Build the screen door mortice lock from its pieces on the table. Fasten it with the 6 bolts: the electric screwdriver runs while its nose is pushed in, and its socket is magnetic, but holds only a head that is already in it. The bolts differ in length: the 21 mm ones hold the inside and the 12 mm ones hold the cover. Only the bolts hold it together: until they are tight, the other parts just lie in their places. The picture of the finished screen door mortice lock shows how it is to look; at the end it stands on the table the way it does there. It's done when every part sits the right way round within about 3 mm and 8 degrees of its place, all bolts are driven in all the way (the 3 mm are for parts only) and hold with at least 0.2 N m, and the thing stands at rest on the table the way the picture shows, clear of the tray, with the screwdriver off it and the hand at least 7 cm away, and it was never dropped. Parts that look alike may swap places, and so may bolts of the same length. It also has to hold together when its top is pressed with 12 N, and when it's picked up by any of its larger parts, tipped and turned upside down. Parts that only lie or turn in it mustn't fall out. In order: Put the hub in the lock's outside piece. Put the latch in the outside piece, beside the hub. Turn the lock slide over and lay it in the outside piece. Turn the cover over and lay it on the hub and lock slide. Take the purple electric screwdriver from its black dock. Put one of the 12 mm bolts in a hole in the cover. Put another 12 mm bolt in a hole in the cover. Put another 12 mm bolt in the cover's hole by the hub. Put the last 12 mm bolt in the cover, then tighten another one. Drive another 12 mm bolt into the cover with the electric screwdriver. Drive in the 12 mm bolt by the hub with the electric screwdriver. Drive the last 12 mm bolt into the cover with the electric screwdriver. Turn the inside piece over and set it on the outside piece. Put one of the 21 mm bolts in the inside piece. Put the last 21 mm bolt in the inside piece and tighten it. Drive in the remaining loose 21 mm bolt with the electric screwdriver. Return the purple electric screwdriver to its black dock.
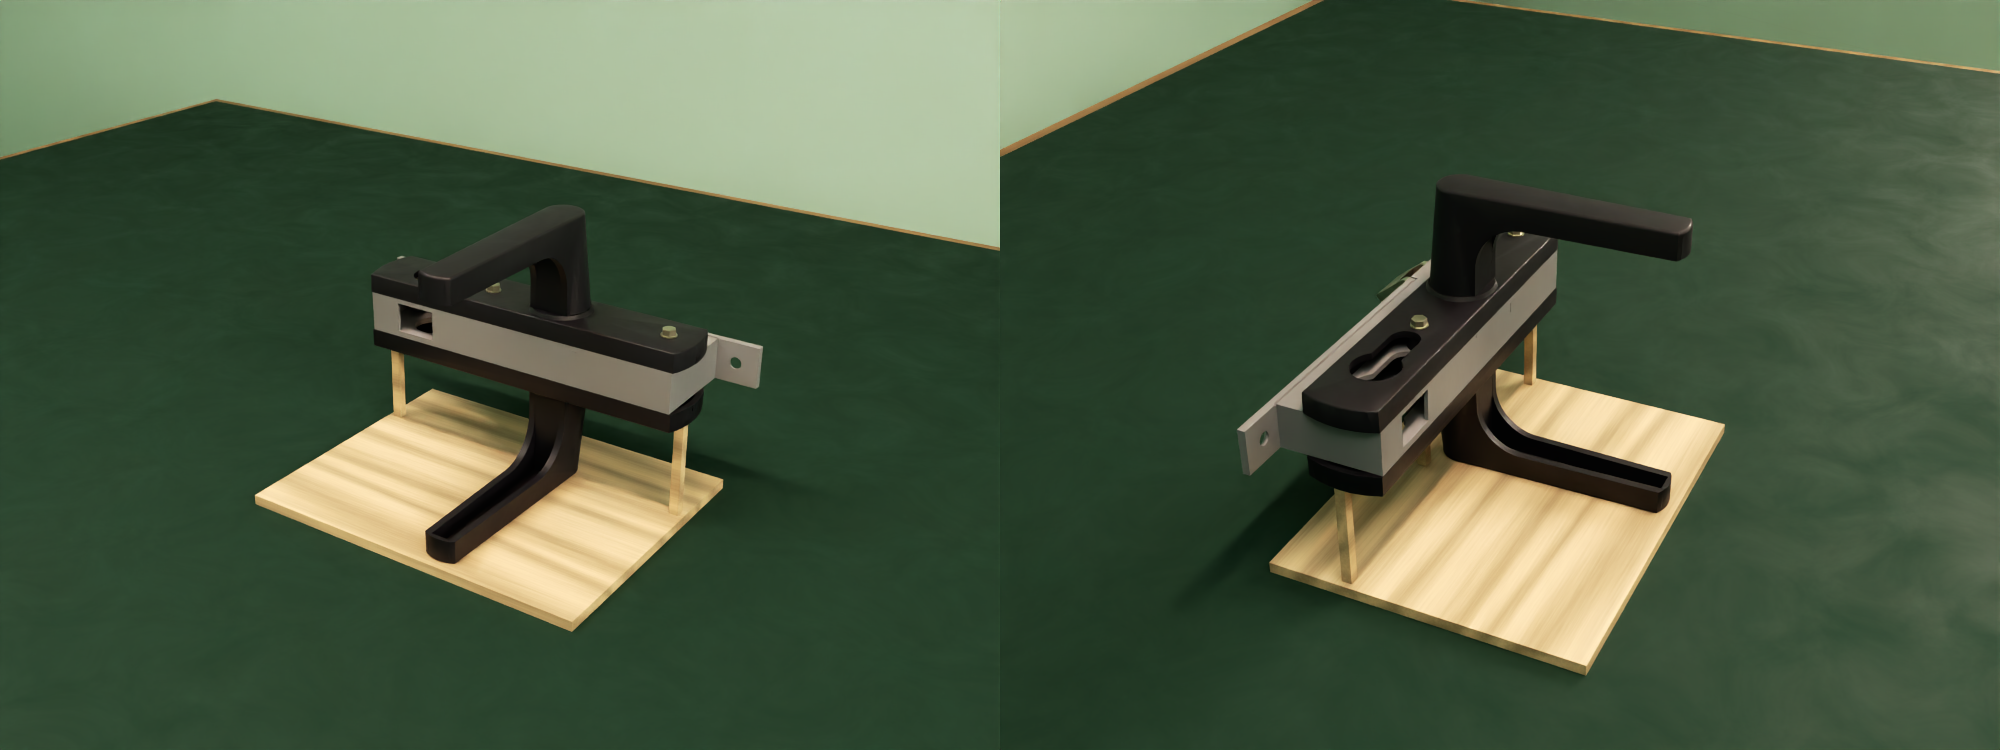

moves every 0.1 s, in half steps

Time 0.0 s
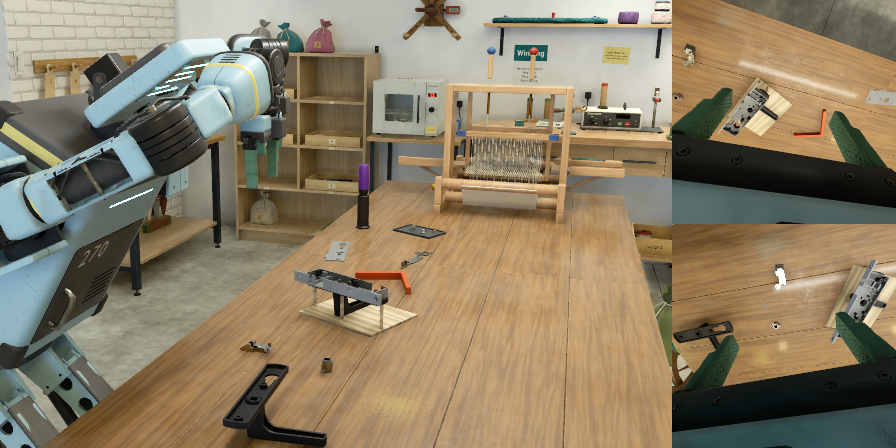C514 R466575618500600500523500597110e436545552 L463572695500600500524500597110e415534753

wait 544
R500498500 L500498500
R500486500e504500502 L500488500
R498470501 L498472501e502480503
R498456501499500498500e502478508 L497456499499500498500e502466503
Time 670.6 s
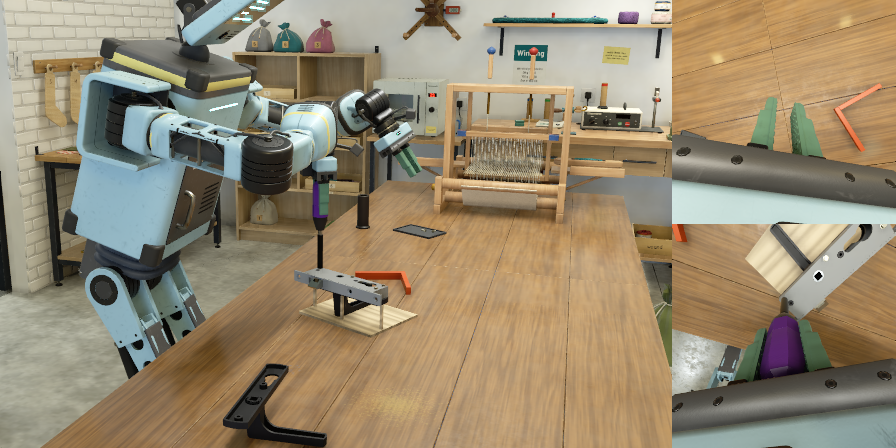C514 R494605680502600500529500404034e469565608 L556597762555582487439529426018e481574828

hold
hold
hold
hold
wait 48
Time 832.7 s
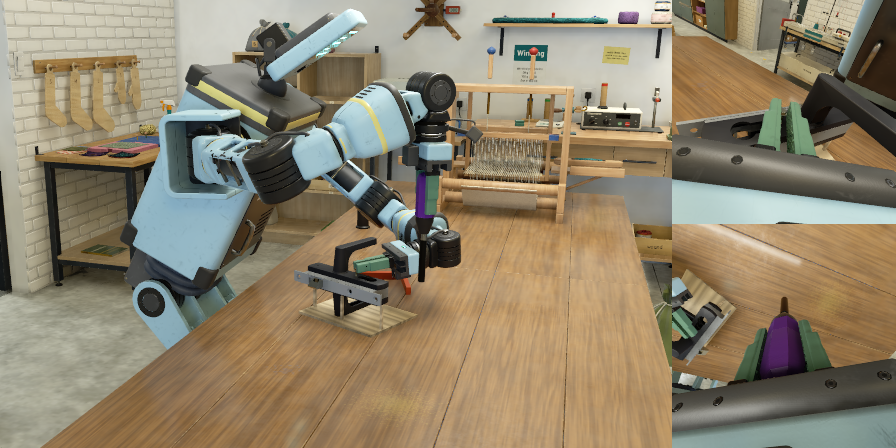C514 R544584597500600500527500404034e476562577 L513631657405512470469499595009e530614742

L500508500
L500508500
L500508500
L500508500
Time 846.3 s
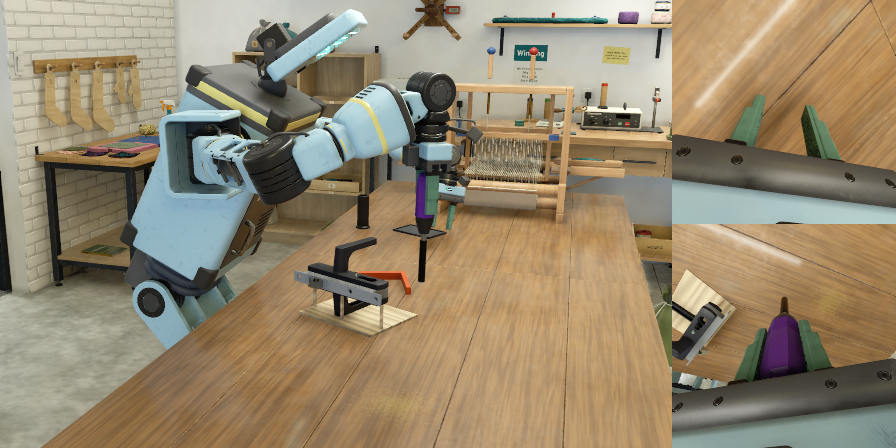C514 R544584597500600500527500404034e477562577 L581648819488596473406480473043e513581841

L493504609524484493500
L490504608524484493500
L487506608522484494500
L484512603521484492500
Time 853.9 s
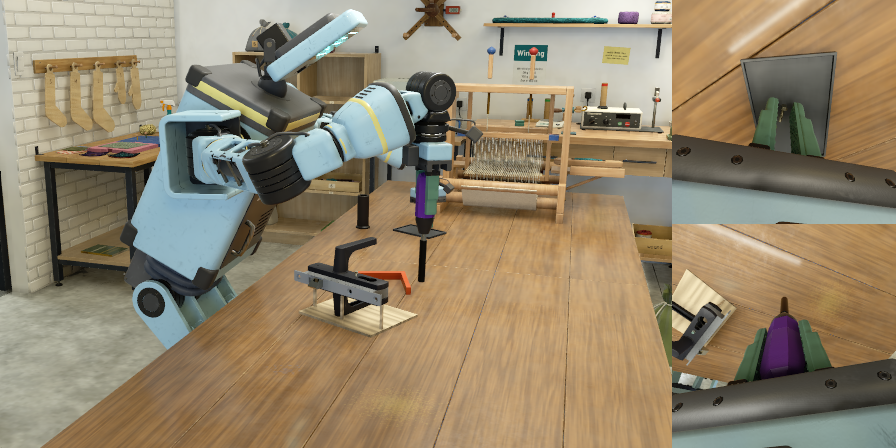C514 R544584597500600500527500404034e477562577 L576659857499600500413499451016e504578847

L498518501
L499514498
L499508498
L500504500
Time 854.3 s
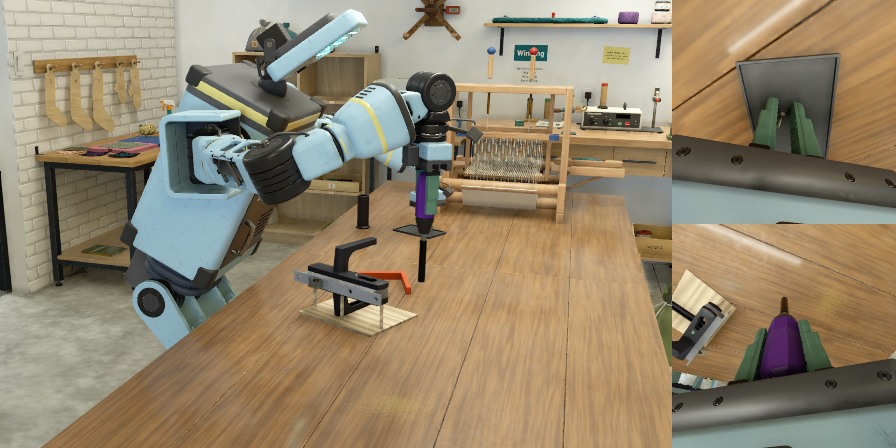C514 R544584597500600500527500404034e477562577 L576662857499600500413499451016e505579846

hold
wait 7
L500500500499500498485
hold
L498500501500500500500
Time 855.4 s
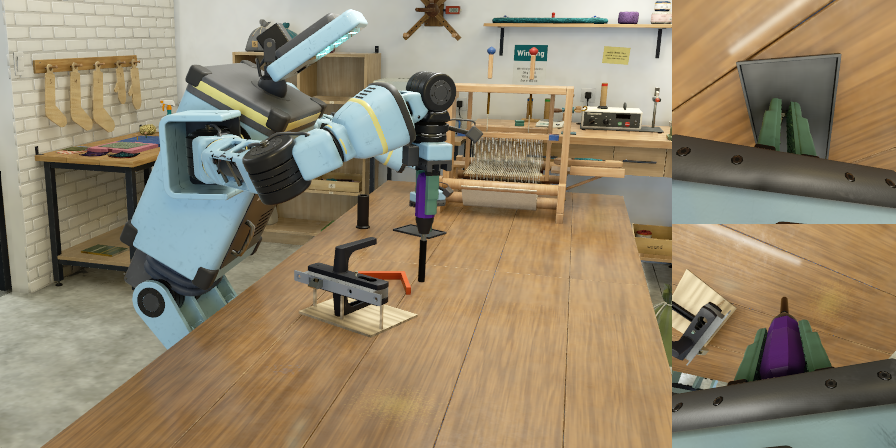C514 R544584597500600500527500404034e477562577 L576662857500600499413500451009e504579846

hold
hold
hold
hold
hold
hold
hold
hold
hold
hold
hold
hold
hold
hold
hold
hold
hold
L500500500
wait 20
L500494500
L500486500
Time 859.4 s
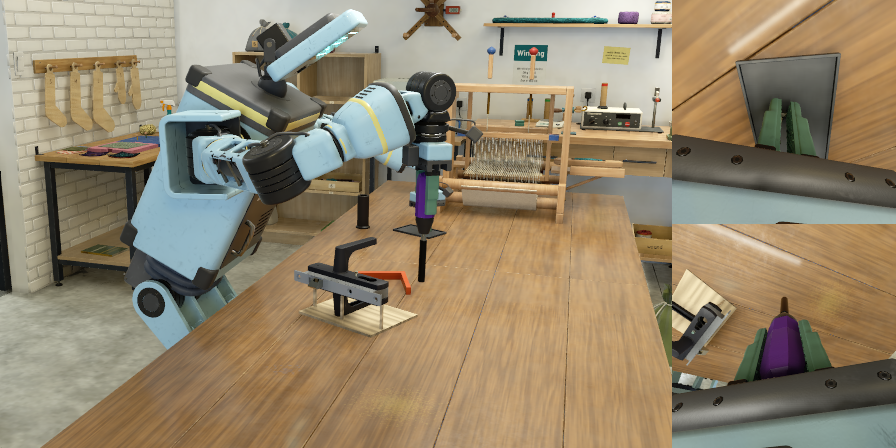C514 R544584597500600500527500404034e477562577 L575661857500600499413499451009e504579847

L499474491498500501500
L497464479494502501500
L494458459489506502500
L490456441485508502500
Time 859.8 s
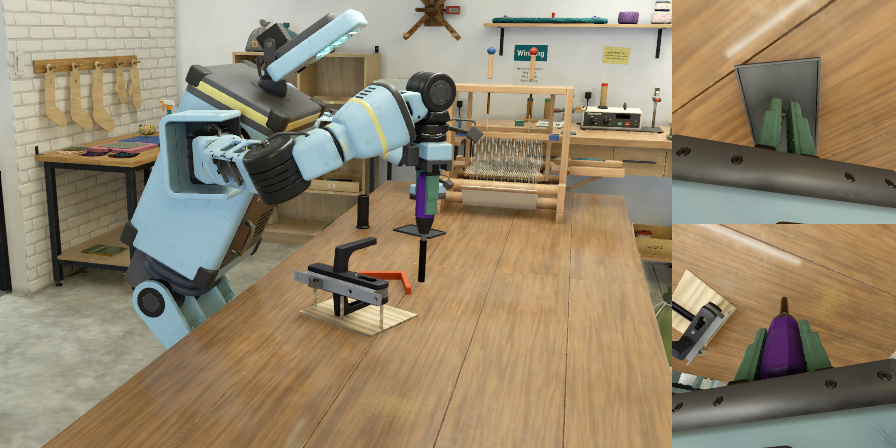C514 R544584597500600500527500404034e477562577 L575654852499600495412497453009e502576848

L486460418479510503500
L482464404474512504500
L480470393473514505500
L480472388472514503500
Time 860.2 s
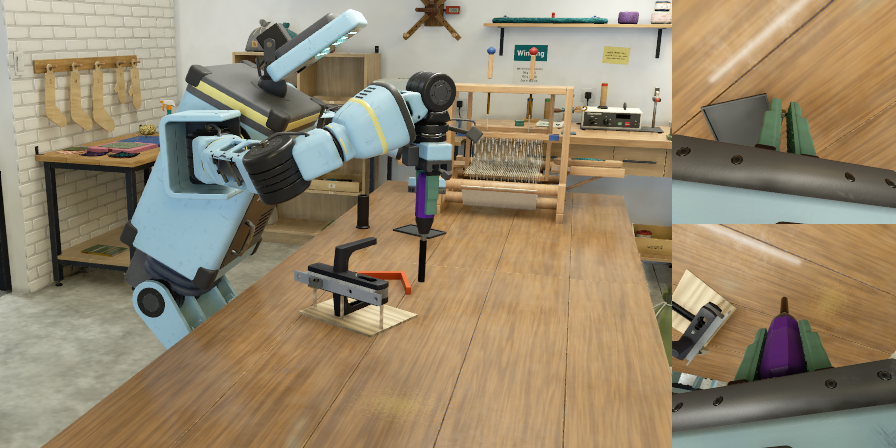C514 R544584597500600500527500404034e477562577 L571646833496598479408488462009e499573849

L480472388472512503500
L482470392470512501500
L482470392470512501500
L480470393470512501500
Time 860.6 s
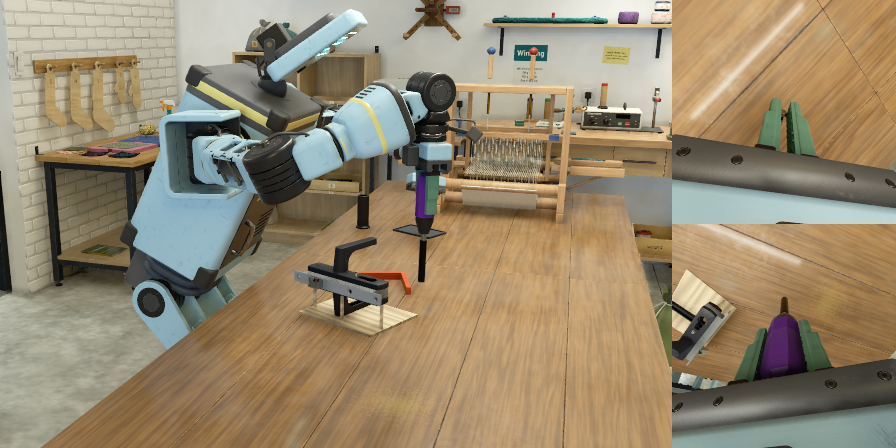C514 R544584597500600500527500404034e477562577 L567640809492591460405480474009e499572850

L481468390469512500500
L483466389468512498500e511500496
L483466389468512498500
L485466393470512497500
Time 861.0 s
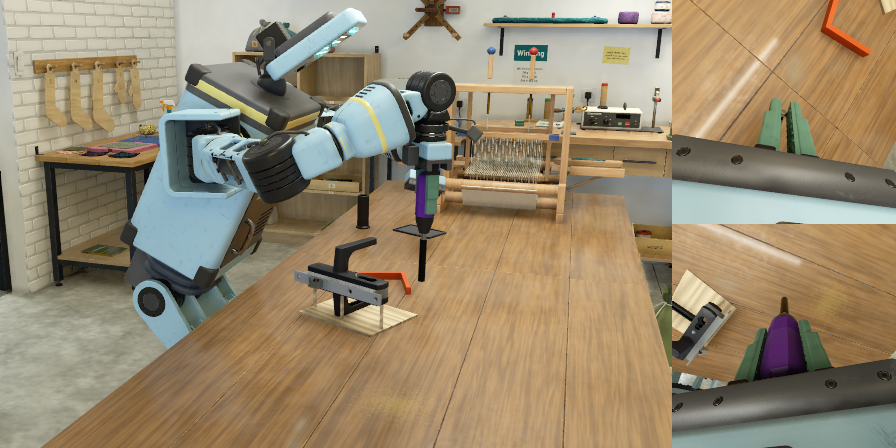C514 R544584597500600500527500404034e476561577 L563632786488580442403477488009e501572849

L481470395471512499500
L481466395470510497500
L482464392469508495500
L481464390469508495500e527516484
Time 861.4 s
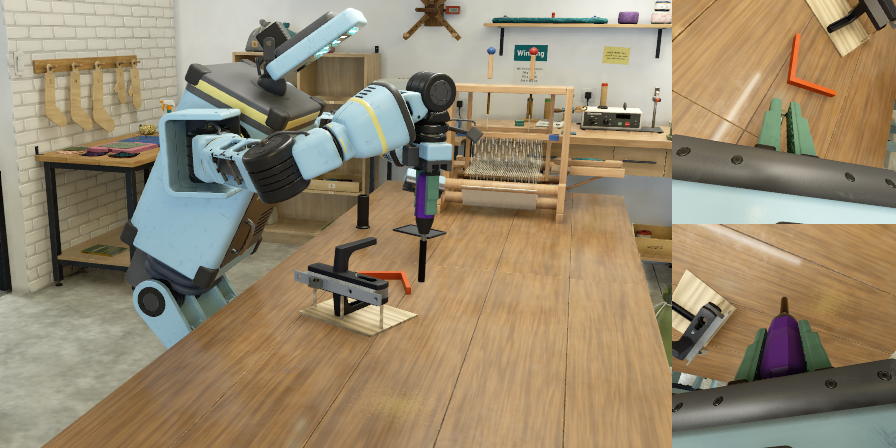C514 R544584597500600500527500404034e476562577 L559625762485567427402478500009e505576846

L482466392472508496500
L483464394471508494500
L481464395469508495500
L480466396469506495500
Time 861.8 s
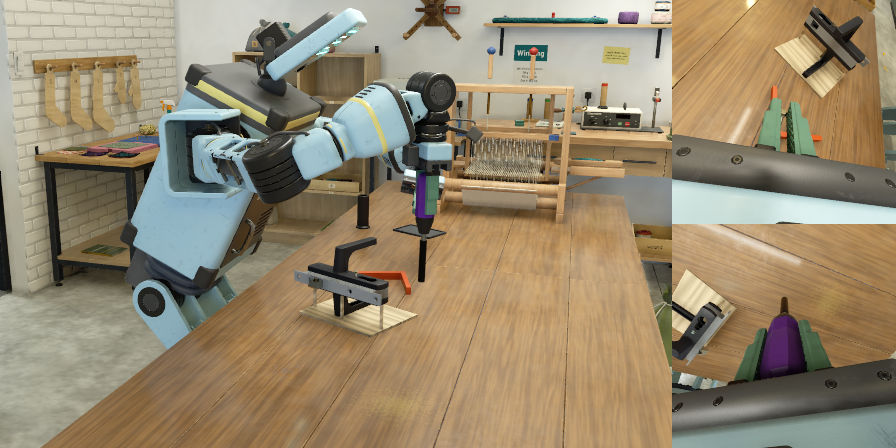C514 R544584597500600500527500404034e476562577 L555618739482550415402483511009e512582841

L480466396470506492500
L481464397470504492500e539534463
L481464397470504492500
L482464399470504492500
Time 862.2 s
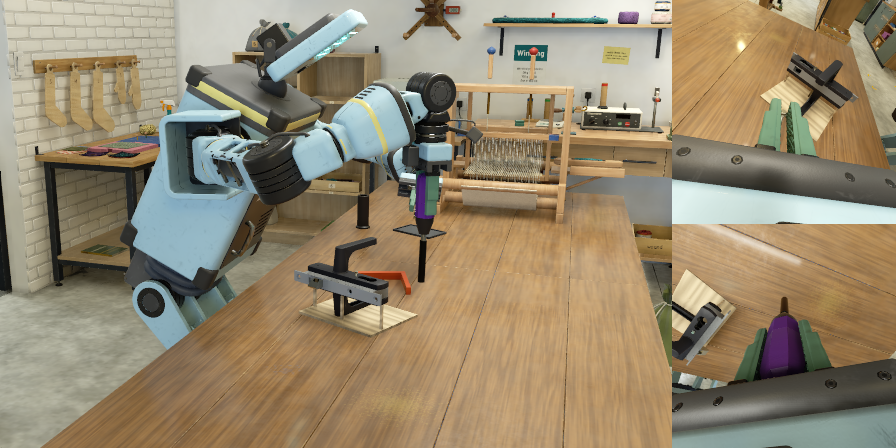C514 R544585597500600500527500404034e477562577 L551610717480531407402491518009e521590833

L482466408473502493500
L486474422476502495500
L491480445484502496500
L496488465489500497500
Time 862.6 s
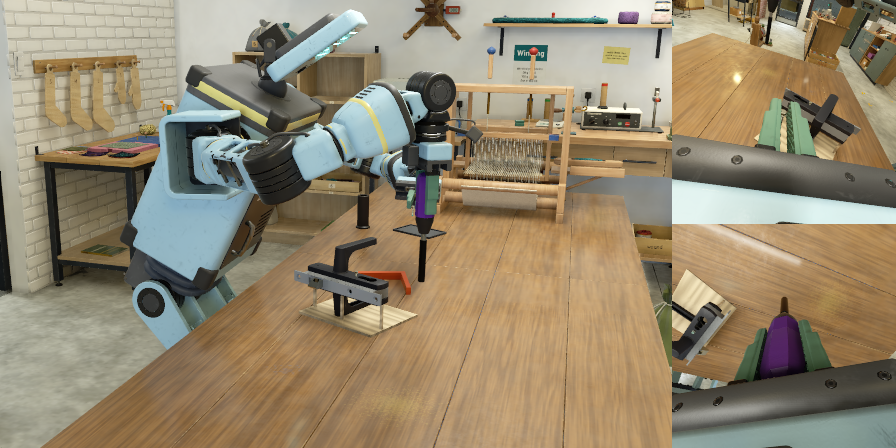C514 R544584597500600500527500404034e477562577 L548604700479516403402498521009e527599823

L498494480
L497498490497500499500
L498498497
hold
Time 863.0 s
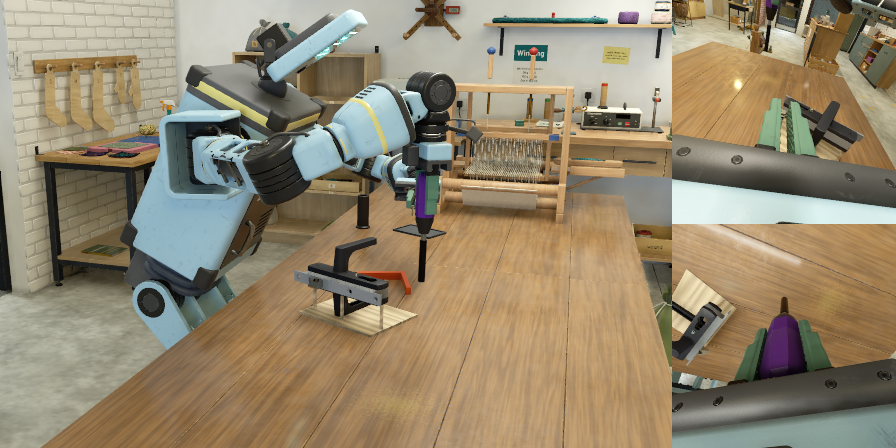C514 R544584597500600500527500404034e477562577 L547603697479513403402500521009e527600820

hold
hold
L500500500
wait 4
B498499500
B492495500
B483488500
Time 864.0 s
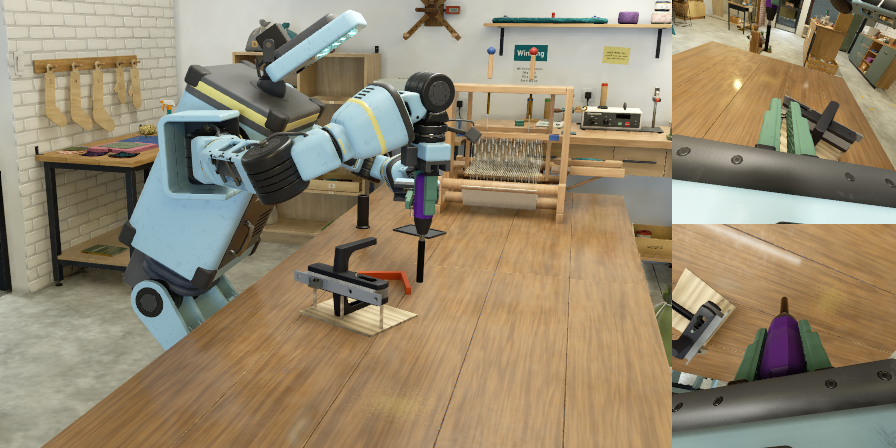C514 R542585597500600500527500404034e475562577 L546604696479513403402499521009e526600820

B473481500
B464475500
B457470501
B452467501
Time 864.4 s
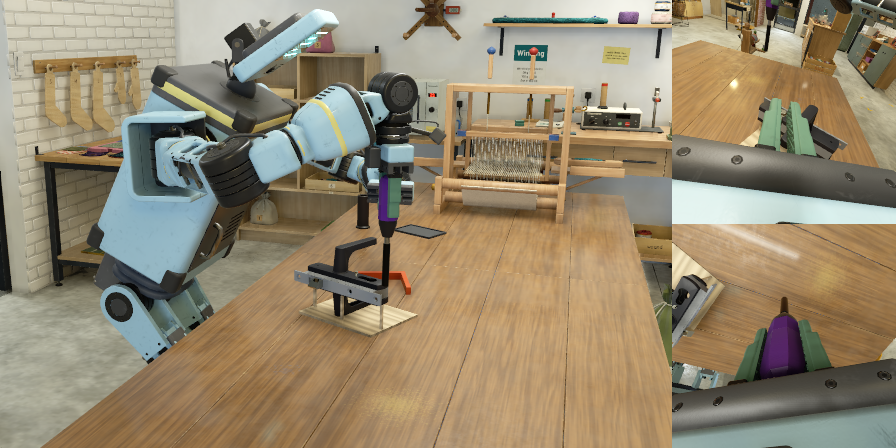C514 R523584590500600500527500404034e459562571 L527604689479513403402499521009e510600814

B450466501
B451467500
B454468500
B458471500
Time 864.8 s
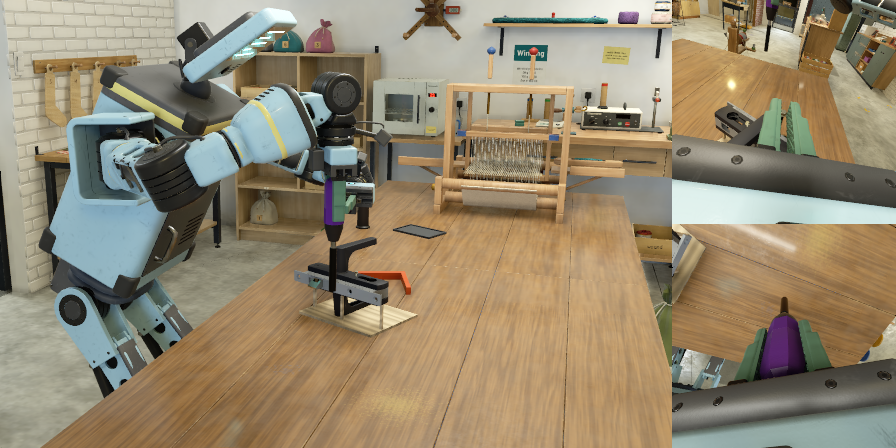C514 R499584581500600500527500404034e435562562 L503603681480513403402500521009e485600805

B465476500
B474482500
B484489500
B493496501
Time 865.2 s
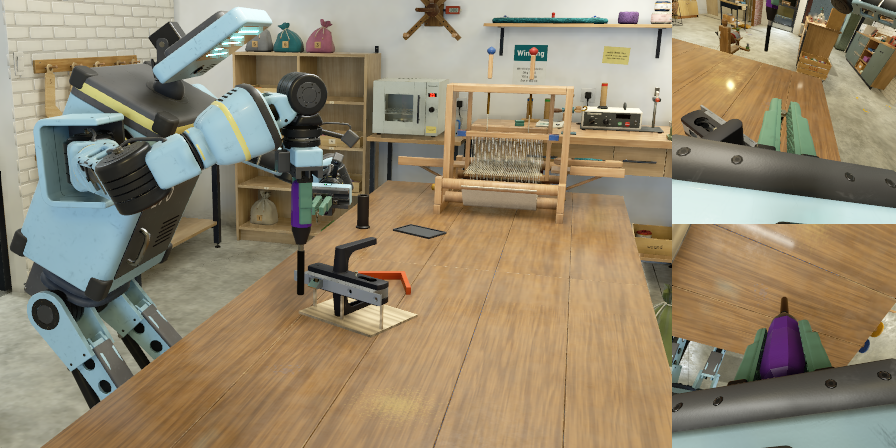C514 R487584577500600500527500404034e421562557 L491603676480513403402500520009e472600800

hold
hold
hold
hold
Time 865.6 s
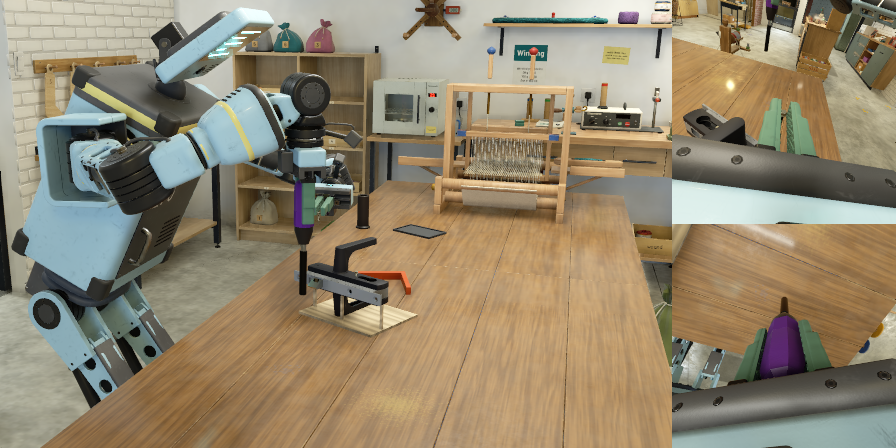C514 R488585577500600500527500404034e421562557 L492603677480513403402500520009e471600801

hold
hold
hold
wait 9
L500502500
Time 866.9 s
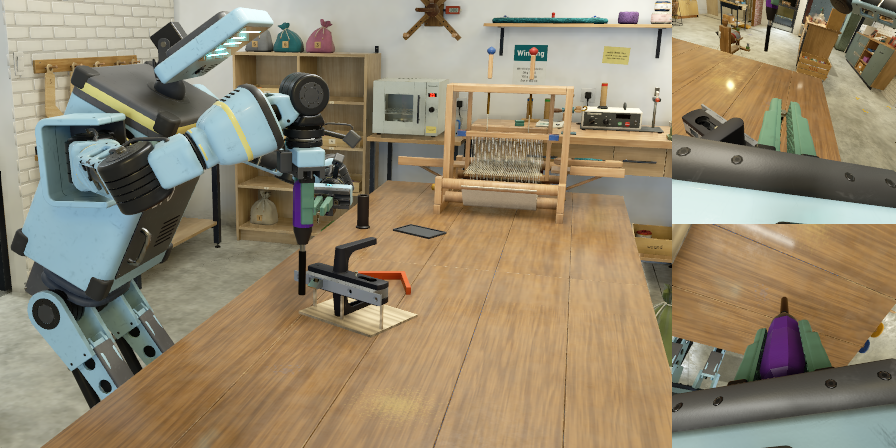C514 R488584577500600500527500404034e421562557 L492603677480513403402500520009e471600800

L500514500
L500530500
L500552500
L499568498
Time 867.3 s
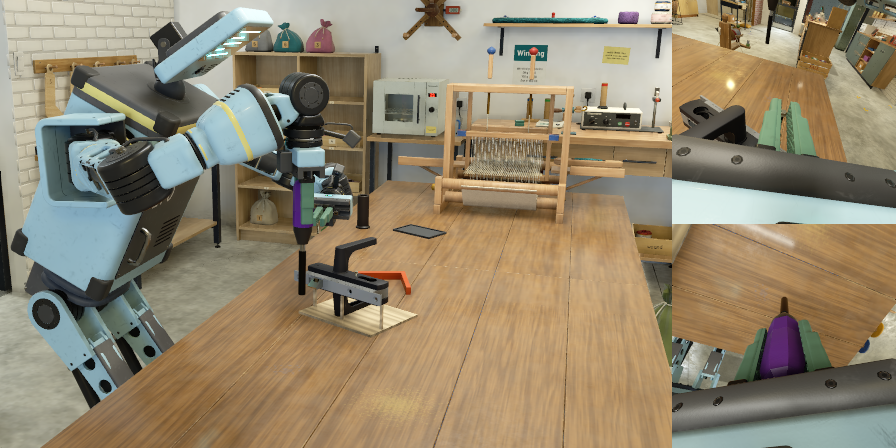C514 R488584577500600500527500404034e421562557 L492612677480513403402500520009e470604800

L498572497
L498568497
L499552498
L500532500
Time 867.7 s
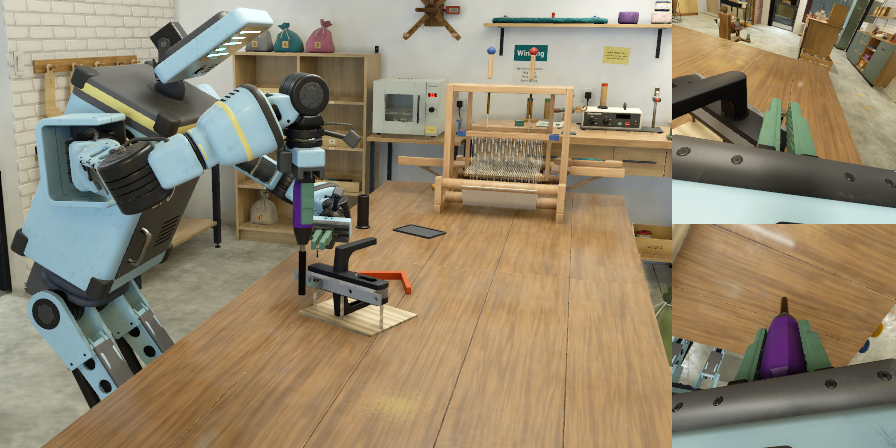C514 R488584577500600500527500404034e421562557 L491624676480513403402500520009e466612797

L500516500
L500508500
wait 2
L498500501
hold
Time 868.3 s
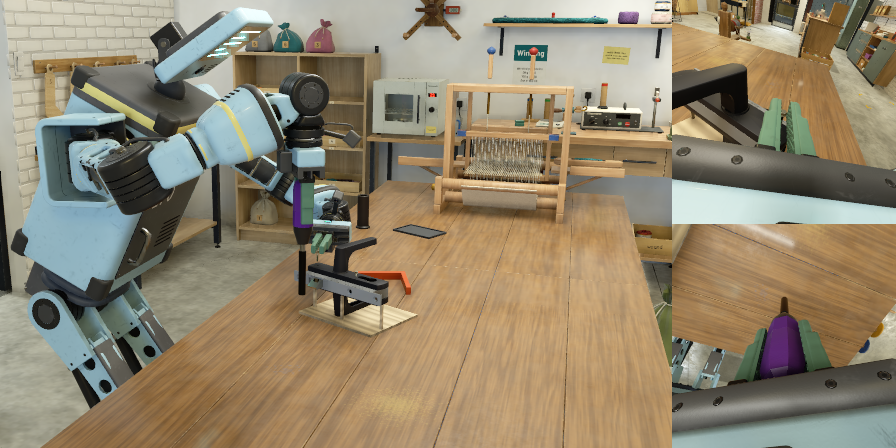C514 R488584577500600500527500404034e421562557 L491626676480513403402500520009e466613797

hold
hold
hold
hold
hold
hold
hold
hold
hold
hold
hold
hold
L500500500
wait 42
L500502500
L500504500
L500506500
L501508502497500499500
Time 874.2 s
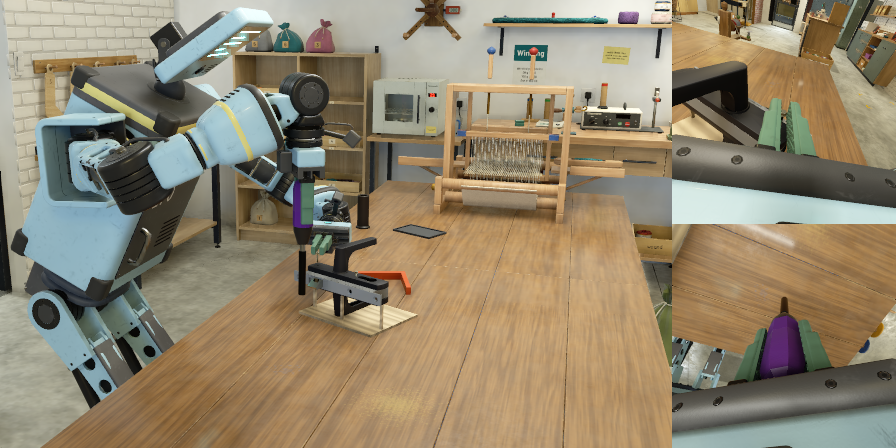C514 R488584577500600500527500404034e421562557 L491627676480513403402500520009e465613797

L501506502
L500504500
L500504500
L500506500
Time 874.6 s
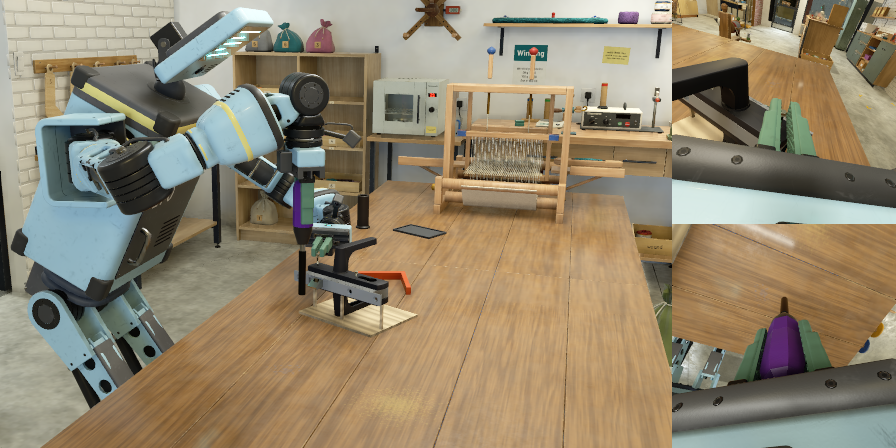C514 R488584577500600500527500404034e421562557 L492628676480512403402500520009e465614796

L500506500
L500508500
L500500500
hold
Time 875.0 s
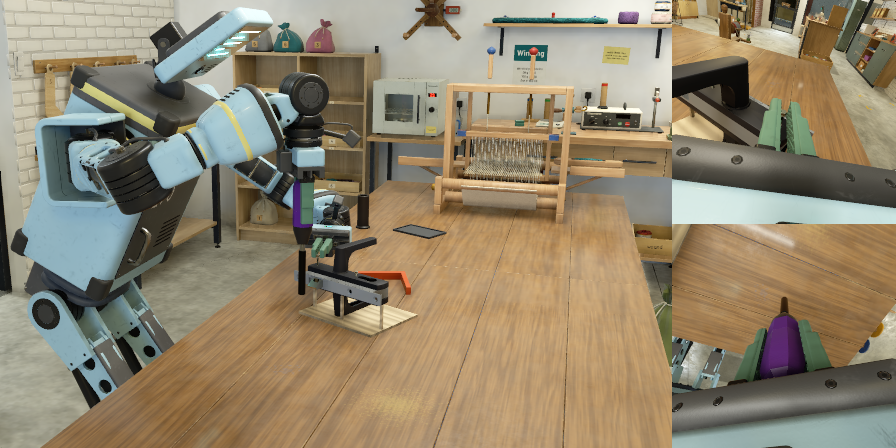C514 R488584577500600500527500404034e421562557 L492628676480511403402500520009e464615796

hold
hold
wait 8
L500504500
L500508500
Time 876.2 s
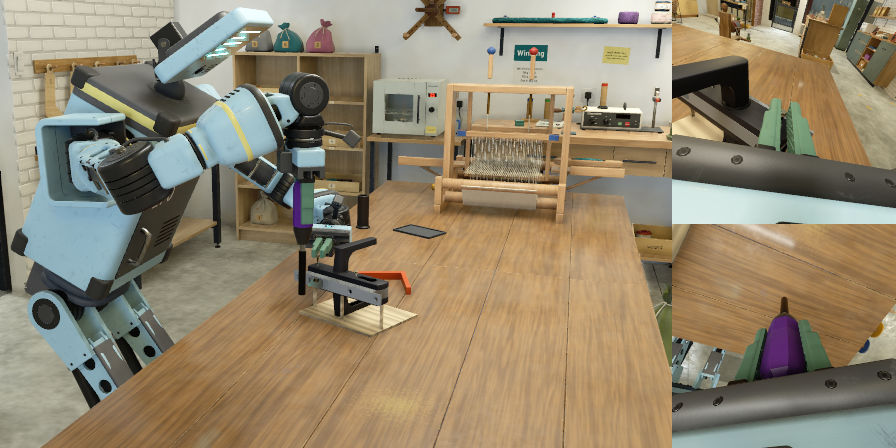C514 R488584577500600500527500404034e421562557 L492628676480512403402500520009e464615796

L500500500
hold
hold
hold
